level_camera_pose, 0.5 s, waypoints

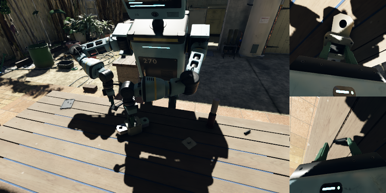R -260 649 910, 1 100 -1, 42 -1 -91, 60. L -103 618 680, -1 100 -1, -38 0 93, 43. Base. Camera 690, -2 55 83, 100 4 0
R435662477501600499542499409060 L474655420499600499462500593043 B500500500

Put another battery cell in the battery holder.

L474655420499600499462500593058
